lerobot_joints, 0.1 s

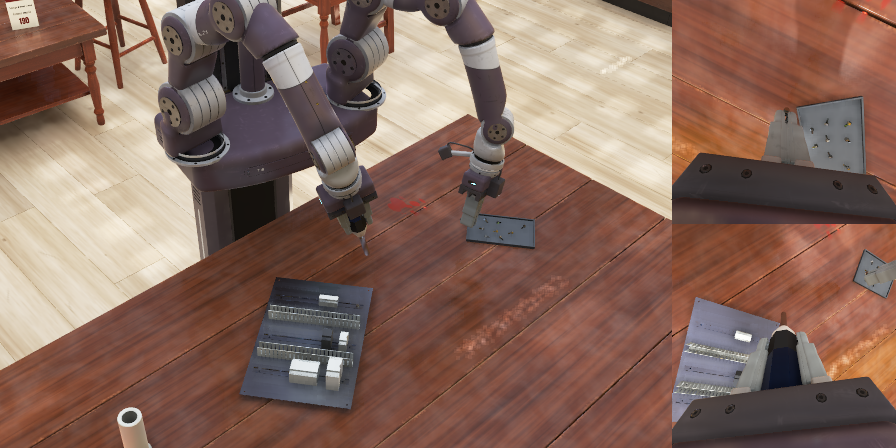R joints -16 10 34 96 30 47 4, 376 -15 205, -16 34 -93, 21 93 30, 32. L joints 25 12 60 86 24 29 -24, 362 285 70, 2 -21 -98, -40 90 -20, 2. Torso joints 693. Base. Camera 1397 -709 1218, -65 41 -64, 53 85 1
{"right_j1.pos": -15.5, "right_j2.pos": 10.5, "right_j3.pos": 34.5, "right_j4.pos": 95.9, "right_j5.pos": 30.5, "right_j6.pos": 47.3, "right_j7.pos": 3.7, "right_grip.pos": 35, "left_j1.pos": 25.2, "left_j2.pos": 12.0, "left_j3.pos": 60.2, "left_j4.pos": 85.9, "left_j5.pos": 24.3, "left_j6.pos": 28.6, "left_j7.pos": -23.9, "left_grip.pos": 2, "t1.pos": 693.5, "forward.pos": 0.0, "left.pos": 0.0, "turn_left.pos": 0.0}

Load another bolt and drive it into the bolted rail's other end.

{"right_j1.pos": -13.4, "right_j2.pos": 8.5, "right_j3.pos": 36.4, "right_j4.pos": 97.4, "right_j5.pos": 36.8, "right_j6.pos": 47.8, "right_j7.pos": -3.5, "right_grip.pos": 0, "left_j1.pos": 23.1, "left_j2.pos": 11.9, "left_j3.pos": 59.3, "left_j4.pos": 87.3, "left_j5.pos": 26.2, "left_j6.pos": 29.7, "left_j7.pos": -17.6, "left_grip.pos": 0, "t1.pos": 693.6, "forward.pos": 0.0, "left.pos": 0.0, "turn_left.pos": 0.0}
